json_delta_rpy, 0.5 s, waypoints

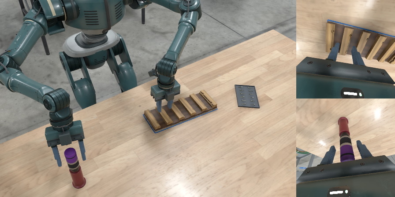R 613 -386 148, 38 -10 -92, 27 96 0, 67. L 522 50 68, 1 -1 -100, 12 99 -1, 39. Base. Camera 1199 -473 949, -60 39 -70, 54 84 1

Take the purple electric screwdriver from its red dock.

{"right": {"position": {"x": 8.4, "y": -0.6, "z": -18.5}, "grip": 0.42}, "left": {"position": {"x": -0.1, "y": 0.0, "z": 0.1}}, "base": {"forward": -0.2, "left": 0.0, "turn_left": 0.0}}
